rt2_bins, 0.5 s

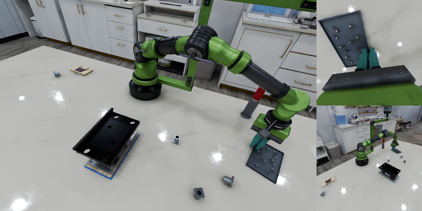R 139 535 21, 0 -1 -100, -32 -95 1, 9. Camera 607 294 500, -70 -25 -67, -38 92 6

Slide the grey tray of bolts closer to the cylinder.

0 128 127 123 128 128 128 230
